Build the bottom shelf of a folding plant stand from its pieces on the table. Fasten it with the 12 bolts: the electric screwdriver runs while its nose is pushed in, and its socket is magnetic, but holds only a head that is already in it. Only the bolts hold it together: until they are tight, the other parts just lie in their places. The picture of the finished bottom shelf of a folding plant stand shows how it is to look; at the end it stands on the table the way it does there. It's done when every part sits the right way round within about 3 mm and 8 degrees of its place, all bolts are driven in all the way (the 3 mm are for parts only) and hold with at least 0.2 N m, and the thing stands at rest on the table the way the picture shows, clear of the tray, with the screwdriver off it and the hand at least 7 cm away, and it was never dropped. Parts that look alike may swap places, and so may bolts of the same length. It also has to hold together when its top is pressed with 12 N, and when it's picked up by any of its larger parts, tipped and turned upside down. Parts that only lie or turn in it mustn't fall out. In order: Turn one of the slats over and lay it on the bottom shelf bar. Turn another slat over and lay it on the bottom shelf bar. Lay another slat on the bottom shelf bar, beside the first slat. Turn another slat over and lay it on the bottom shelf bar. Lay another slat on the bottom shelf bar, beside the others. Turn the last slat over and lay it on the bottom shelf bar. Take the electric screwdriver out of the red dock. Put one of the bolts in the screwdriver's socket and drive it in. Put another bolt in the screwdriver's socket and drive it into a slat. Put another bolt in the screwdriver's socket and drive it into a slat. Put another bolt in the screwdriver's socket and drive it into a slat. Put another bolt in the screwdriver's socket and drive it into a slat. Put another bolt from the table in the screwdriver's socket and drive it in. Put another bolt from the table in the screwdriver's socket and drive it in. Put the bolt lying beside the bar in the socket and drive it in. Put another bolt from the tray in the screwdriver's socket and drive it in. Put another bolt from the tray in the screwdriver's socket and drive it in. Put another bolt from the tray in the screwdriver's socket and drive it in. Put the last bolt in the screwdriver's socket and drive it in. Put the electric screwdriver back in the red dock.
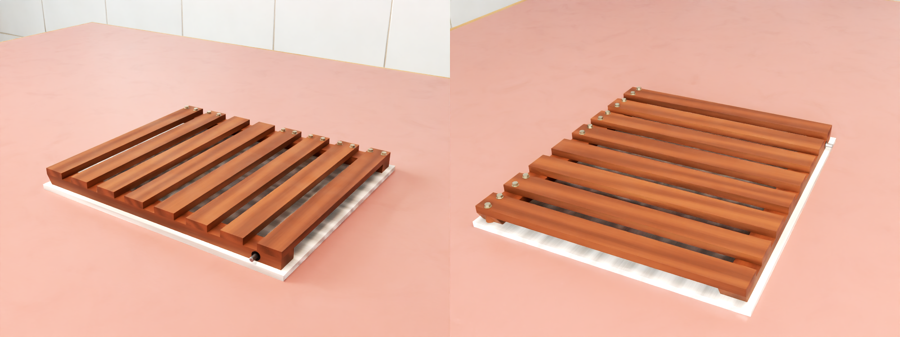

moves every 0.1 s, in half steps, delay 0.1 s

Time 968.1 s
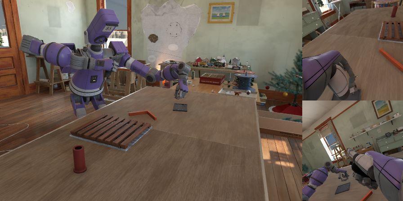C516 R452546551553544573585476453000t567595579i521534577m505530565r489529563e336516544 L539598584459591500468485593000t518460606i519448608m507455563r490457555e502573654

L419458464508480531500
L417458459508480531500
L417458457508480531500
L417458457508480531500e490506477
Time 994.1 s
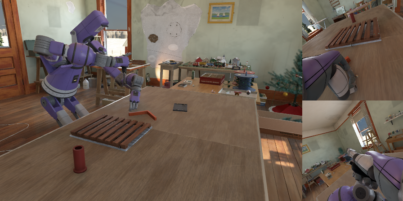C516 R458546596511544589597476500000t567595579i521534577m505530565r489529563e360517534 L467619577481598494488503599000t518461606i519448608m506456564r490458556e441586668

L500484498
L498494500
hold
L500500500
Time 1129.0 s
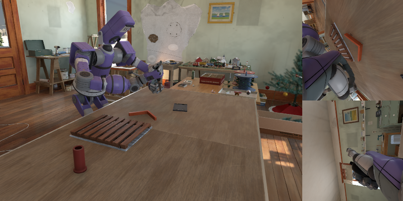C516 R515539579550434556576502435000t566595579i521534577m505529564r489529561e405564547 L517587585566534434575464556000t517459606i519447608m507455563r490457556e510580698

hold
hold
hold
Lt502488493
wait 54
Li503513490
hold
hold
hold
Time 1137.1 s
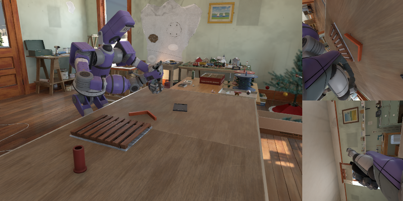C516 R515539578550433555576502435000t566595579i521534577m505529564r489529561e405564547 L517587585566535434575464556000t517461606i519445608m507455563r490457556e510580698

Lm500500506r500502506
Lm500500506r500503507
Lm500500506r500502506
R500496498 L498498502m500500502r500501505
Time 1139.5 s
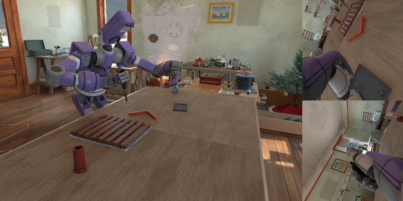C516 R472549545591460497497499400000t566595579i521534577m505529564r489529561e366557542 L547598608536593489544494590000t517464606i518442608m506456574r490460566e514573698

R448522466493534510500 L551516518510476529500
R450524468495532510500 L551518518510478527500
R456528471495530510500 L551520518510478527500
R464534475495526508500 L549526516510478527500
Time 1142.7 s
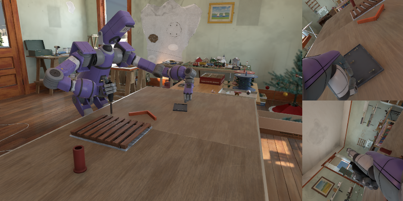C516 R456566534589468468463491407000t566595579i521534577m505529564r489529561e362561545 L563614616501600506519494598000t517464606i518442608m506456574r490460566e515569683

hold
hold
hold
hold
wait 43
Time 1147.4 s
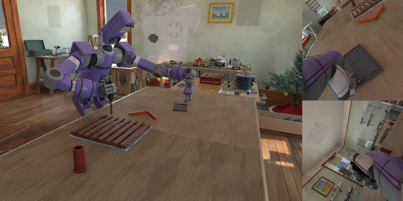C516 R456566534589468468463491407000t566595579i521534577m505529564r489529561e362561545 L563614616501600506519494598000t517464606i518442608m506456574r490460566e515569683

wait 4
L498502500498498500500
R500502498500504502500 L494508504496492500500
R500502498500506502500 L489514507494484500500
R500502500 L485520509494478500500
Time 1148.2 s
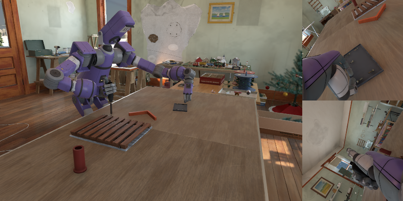C516 R456566533589469466462490408000t566595579i521534577m505529564r489529561e362562544 L562615616501600505515495599000t517464606i518442608m506456574r490460566e515570685

R500502500500498502500 L481520509492478501500
L488518505494484502500
R500500502502498500500 L494516502
R500500502502498500500 L498512496
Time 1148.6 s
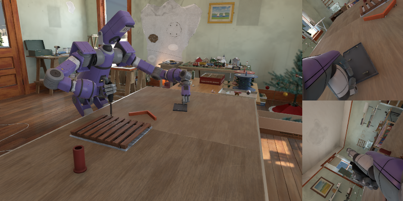C516 R456566533589469467462490408000t566595579i521534577m505529564r489529561e362562545 L559619617500600500502500600000t517464606i518442608m506456574r490460566e512576693

R500502502500496500500 L499508492498502500500
L499506488500506500500
R502500500500500502500 L499506488500510500500
L497504486500520500500t500501501
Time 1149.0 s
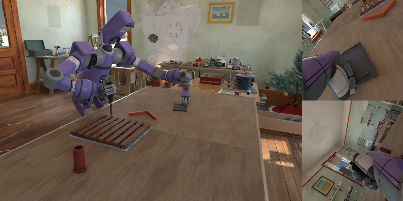C516 R456567534590469469464491407000t566595579i521534577m505529564r489529561e361562545 L559620615500600500504500600000t517463606i518442608m506456574r490460566e512577692

L497502490500524500500
L498496496500518500500
L502488502500508500500
L510478501
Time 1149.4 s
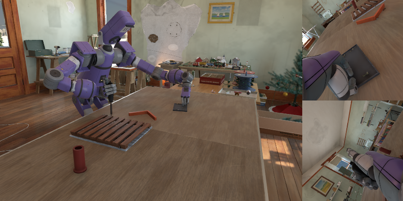C516 R456567534590469468464490407000t566595579i521534577m505529564r489529561e362562545 L559620613500600500518500598000t517464607i518442608m506456574r490460566e513575687

L516474499
L518474497
L518478497
L512486497
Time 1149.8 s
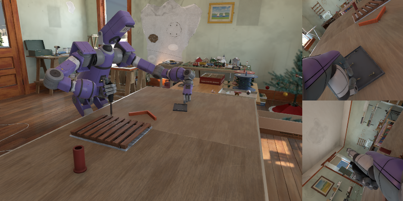C516 R456567534590469468464490407000t566595579i521534577m505529564r489529561e362562545 L562616613500600500518500598000t517464607i518442608m506456574r490460566e514572684

hold
hold
hold
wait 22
L498502502500504500500
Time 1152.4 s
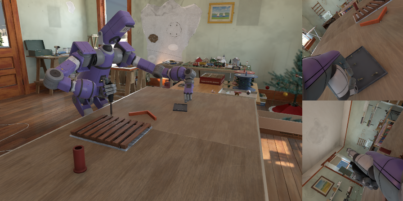C516 R456567534590469468464490407000t566595579i521534577m505529564r489529561e362562545 L563614613500600500518500598000t517464607i518442608m506456574r490460566e515570683

R498500500 L494506502498508500500
L490512501498512500500
L484520503496518502500
L484522505496520502500
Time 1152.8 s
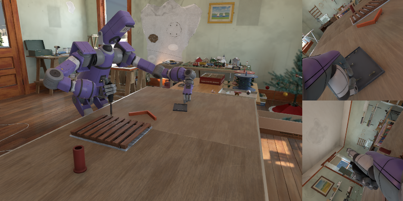C516 R456567534590469468464490407000t566595579i521534577m505529564r489529561e361562545 L562615613500600499524501597000t517464607i518442608m506456574r490460566e515571683

L488518503498516502500
L492514501498510500500
L496512500
L500510500
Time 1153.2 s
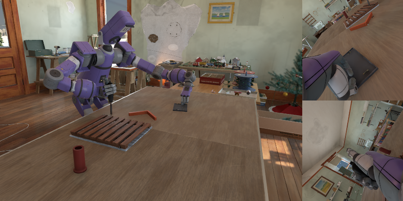C516 R456567534590469468464490407000t566595579i521534577m505529564r489529561e361562545 L559620614499600496535504594000t517464607i518442608m506456574r490460566e514572681

L500506500
L500504500
hold
hold
hold
Lt500501500
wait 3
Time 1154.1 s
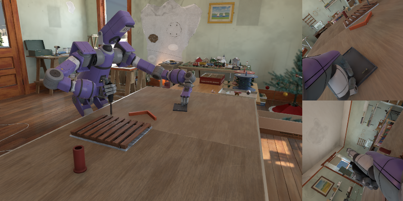C516 R456567534590469468464490407000t566595579i521534577m505529564r489529561e361562545 L559621614499600496535504594000t517464606i518442608m506456574r490460566e514572681

hold
R502502500
R502508500 L500502502t500499501i500503500
R502512500 Lt500496500i500505500
R500512500
R500512500 Lt500497500i500505500
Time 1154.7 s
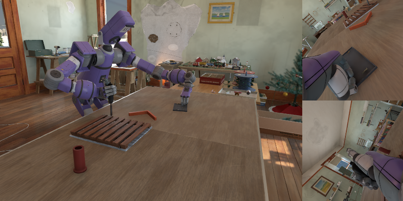C516 R456569534590469468464490407000t566595579i521534577m505529564r489529561e362563545 L559621614499600496535504594000t517462606i519445608m506456574r490460566e514573681

R500516500 Lt500497501i500504500
R500518500
R500516498 Lt501500499i501502499m500500499
R500516498 L500502500t501497497i501504497m500500497r500500498
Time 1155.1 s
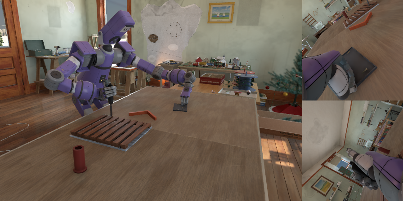C516 R456570534590469468464490407000t566595579i521534577m505529565r489529562e362563545 L559621614499600496535504594000t517460607i519447609m506456574r490460566e514573681

Lt501496496i501505496r500500497
Lm500500497
Lt501494497i501506497m500500497r500500497
Lm500500497r500500497
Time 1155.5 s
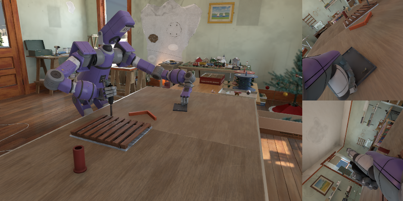C516 R456570534590470468464490407000t566595579i521534577m505529565r490529562e362563545 L559621614499600496535504594000t517460606i519448608m507456571r490460563e514573681

Lm500500497
L500498498m500500497r500499497
L500492498m500500497
L500484498m500500497r500499497
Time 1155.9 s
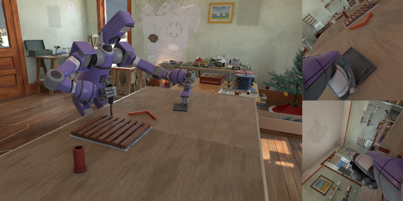C516 R456570534590470468464490407000t566595579i521534577m505529565r489529562e362563545 L559621614499600496535504594000t517460606i519448608m507456568r490460560e514573681

R498514500 L500480498m500500497
L500478498r500499498
L500480500m500499498
L500488500r500499499
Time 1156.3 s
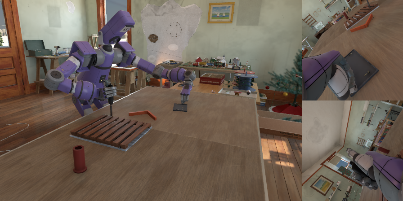C516 R456571534590470468464490407000t566595579i521534577m505529565r489529562e362564545 L559616614499600496535504594000t517460606i519448608m507456564r490458557e514572682

Lr500499499
hold
hold
hold
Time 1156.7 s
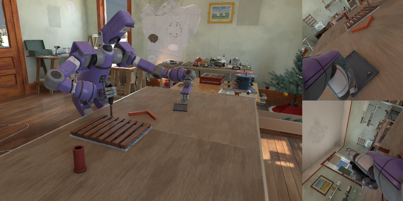C516 R456571534590470468464490407000t566595579i521534577m505529565r489529562e362564545 L559615614499600496535504594000t517460606i519448608m507455563r490457556e514571683

hold
hold
hold
Lt502490494i502508494r500500501
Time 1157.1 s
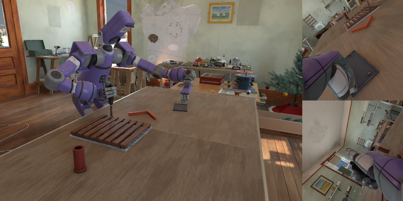C516 R456571534590470468464490407000t566595579i521534577m505529565r489529562e362564545 L559615614499600496535504594000t517460606i519448608m507455563r490457556e514571683

Lt502487492i503512492
Lt502486492
hold
Lr500500499
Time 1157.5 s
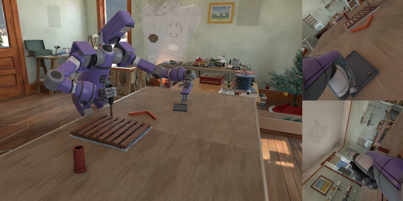C516 R456571534590470468464490407000t566595579i521534577m505529565r489529562e362564545 L559615614499600496535504594000t517460606i519448608m507455563r490457557e514571683

Li503513491
hold
hold
hold
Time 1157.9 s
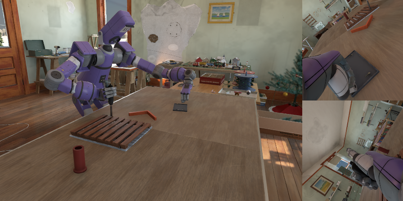C516 R456571534590470468464490407000t566595579i521534577m505529565r489529562e362564545 L559615614499600496535504594000t517460606i519449608m507455563r490457556e514571683

hold
Lt502487491
hold
hold
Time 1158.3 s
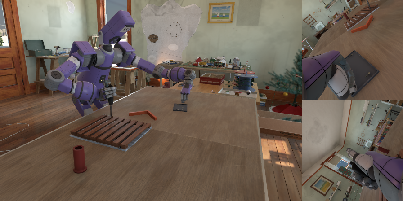C516 R456571534590470468464490407000t566595579i521534577m505529565r489529562e362564545 L559615614499600496535504594000t517460606i519449608m507455563r490457556e514571683

L500494498
R500512500 L500480498
R500514500 L492468497498502496500
L475462492495508488500i502511492e499504536
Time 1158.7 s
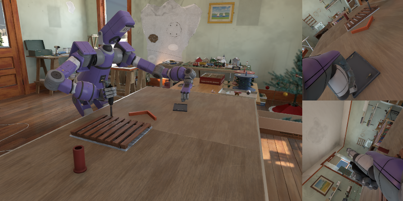C516 R456572534590470468464490407000t566595579i521534577m505529565r489529562e362564545 L559612614500600496535504594000t517460606i519449608m507455563r490457556e515571683

L457468489490514479500
Rm500502497r499501498 L447480486486518477500
L441490483486518475500i502511492
L439492481486518473500
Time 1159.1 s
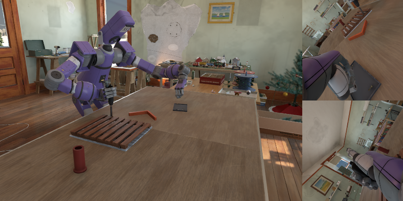C516 R456572534590470468464490407000t566595579i521534577m505529565r489528562e362564545 L550606611515598487546505589000t517460606i520449608m507455563r490457556e513574692

L439492481484518473500
L439490481484520473500
L443492482486520475500
L441494481486518475500t503486491
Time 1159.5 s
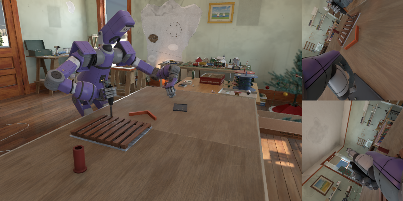C516 R456572534590470468464490407000t566595579i521534577m506529564r489528561e362564545 L537604607532591474558503581000t517460606i519449608m507455563r490457556e510579701

L441496483484518473500
L441494483484518473500
L443494484486518473500i502511493
L441496481486520473500
